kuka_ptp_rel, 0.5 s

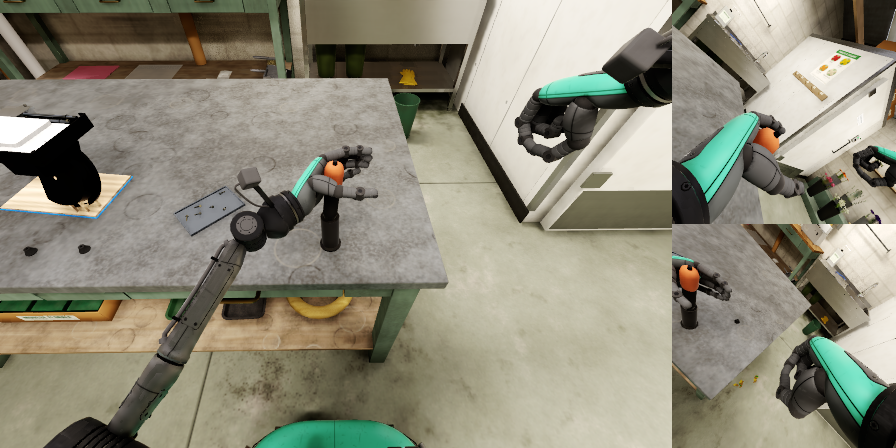R joints 58 81 -35 122 78 -72 24, 472 -289 281, 1 0 -100, 97 26 1, 0, tips 17 42 105, 19 50 106, 7 44 65, -10 42 57, -21 41 52. L joints 17 11 -24 101 88 -28 20, 521 -62 211, 0 -100 5, -100 -1 -8, 80, tips 15 1 125, 21 -94 125, 4 -94 125, -12 -95 121, -28 -96 106. Torso joints 243. Base. Camera 136 -1 531, 64 -1 -77, -1 -100 0

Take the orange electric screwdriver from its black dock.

L: GRIP(9.6)
L: SET_thumb({thumb_x 12.0, thumb_y -35.7, thumb_z -3.9})
L: SET_index({index_x 0.0, index_y 53.8, index_z -31.9})
L: SET_middle({middle_x 1.0, middle_y 42.6, middle_z -20.0})
L: SET_ring({ring_x 0.0, ring_y 32.5, ring_z -8.0})
L: SET_little({little_x 1.7, little_y 20.6, little_z 3.8})
SET_base({forward 0.0, left 0.3, turn_left 0.01})
